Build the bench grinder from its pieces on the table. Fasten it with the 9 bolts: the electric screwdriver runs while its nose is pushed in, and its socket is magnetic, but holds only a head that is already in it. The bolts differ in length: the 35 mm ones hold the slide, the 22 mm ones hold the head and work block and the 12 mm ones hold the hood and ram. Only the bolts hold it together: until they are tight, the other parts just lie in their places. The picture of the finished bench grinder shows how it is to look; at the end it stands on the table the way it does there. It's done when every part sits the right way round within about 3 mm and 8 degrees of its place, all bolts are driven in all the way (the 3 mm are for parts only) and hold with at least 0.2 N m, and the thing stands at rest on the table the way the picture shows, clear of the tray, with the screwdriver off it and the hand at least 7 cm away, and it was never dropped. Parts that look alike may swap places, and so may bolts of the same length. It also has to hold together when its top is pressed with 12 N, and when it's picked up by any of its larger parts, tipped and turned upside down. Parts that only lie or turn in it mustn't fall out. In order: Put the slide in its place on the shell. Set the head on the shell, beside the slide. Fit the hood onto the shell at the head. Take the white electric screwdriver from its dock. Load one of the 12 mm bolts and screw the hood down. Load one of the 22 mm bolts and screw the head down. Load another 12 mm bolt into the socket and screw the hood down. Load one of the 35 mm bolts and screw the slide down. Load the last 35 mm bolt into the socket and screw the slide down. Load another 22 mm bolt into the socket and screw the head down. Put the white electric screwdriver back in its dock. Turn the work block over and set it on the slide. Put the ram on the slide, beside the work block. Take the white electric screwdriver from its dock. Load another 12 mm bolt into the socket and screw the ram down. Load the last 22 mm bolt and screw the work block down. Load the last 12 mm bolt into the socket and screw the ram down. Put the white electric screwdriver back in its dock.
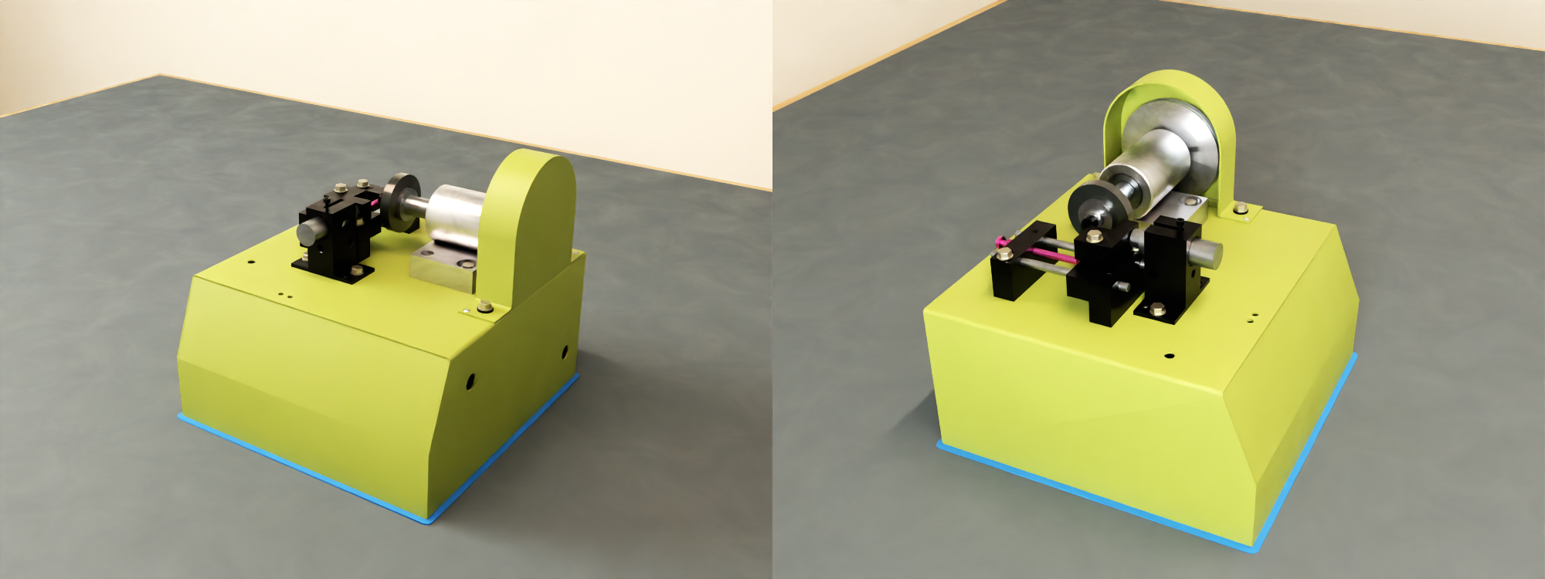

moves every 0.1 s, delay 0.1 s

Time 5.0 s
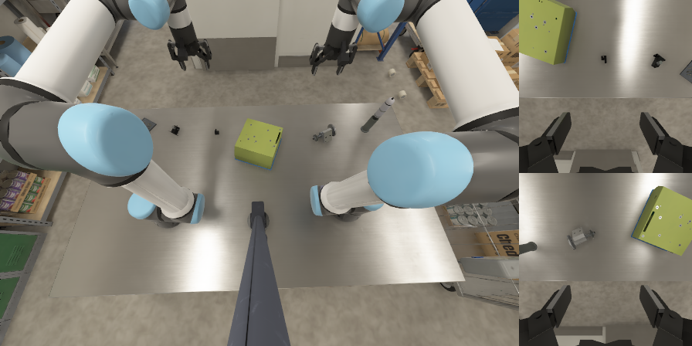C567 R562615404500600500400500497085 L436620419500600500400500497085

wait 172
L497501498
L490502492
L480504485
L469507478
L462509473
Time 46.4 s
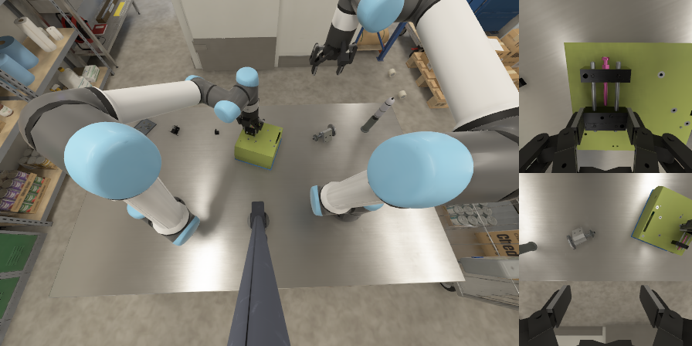C567 R562615404500600500400500497085 L489677386499600500595501468050

L500502500
L500502500
L500501500
L500501500
L500501500
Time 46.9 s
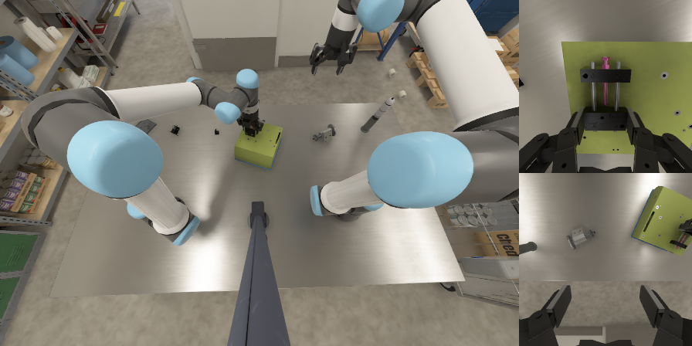C567 R562615404500600500400500497085 L489678386499600500595501468050

L500502500
L500503500
L500499500
L500499500500500500500
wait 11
L500497500
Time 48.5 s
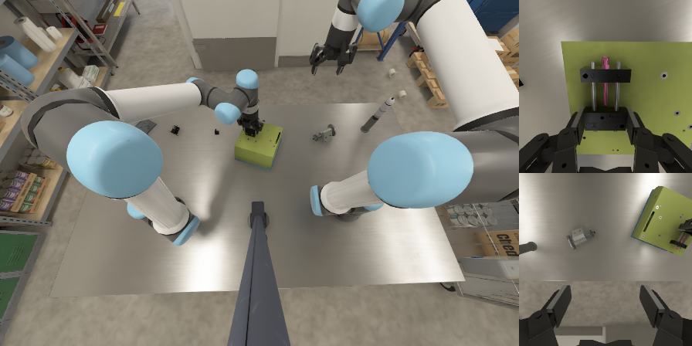C567 R562615404500600500400500497085 L489678386499600500595501468050

L500496500
hold
L500499499499500500500
L500500499
L500501500
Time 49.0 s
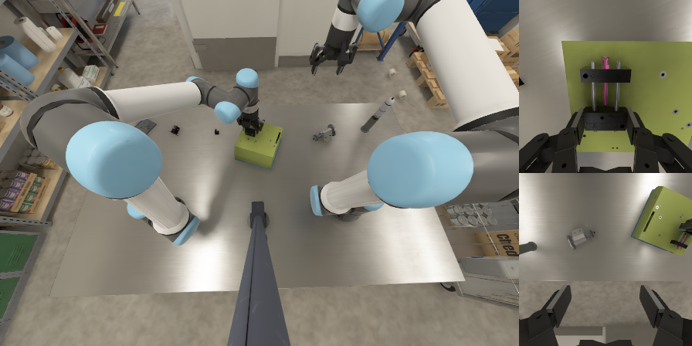C567 R562615404500600500400500497085 L489678386499600500595500468050

L500502500
L500502500
L500501500
L500501500
L500502500
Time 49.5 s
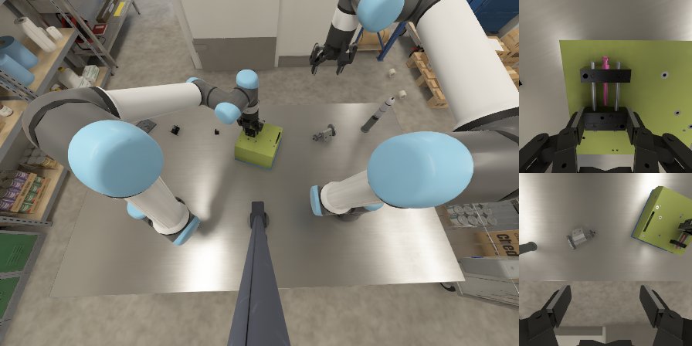C567 R562615404500600500400500497085 L489679386500600500595500468050

L500503500
L500499500
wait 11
L500500500500500500515
L500500500500500500510
hold
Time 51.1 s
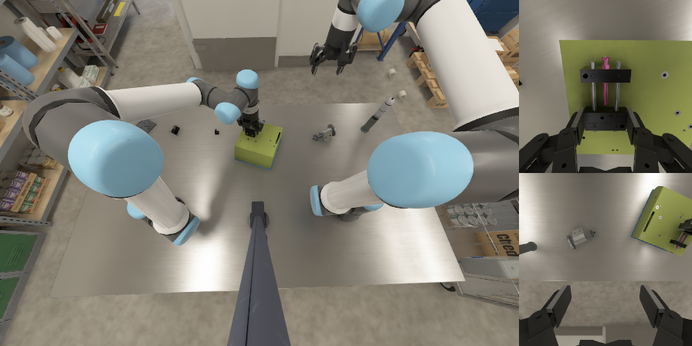C567 R562615404500600500400500497085 L489679386499600499595500468062

hold
hold
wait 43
R503506499 L500495500
R507514499 L500487500
R512524498 L500479500
